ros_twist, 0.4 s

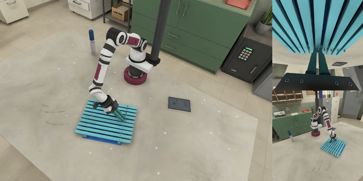R 368 147 42, -20 57 -80, -94 -34 0, 6. Camera 809 435 902, -59 -30 -75, -54 84 9

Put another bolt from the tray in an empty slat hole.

twist: {linear: {x: -0.003, y: -0.001, z: -0.007}, angular: {x: 0.00, y: 0.00, z: 0.00}}
gripper: {position: 0.000}
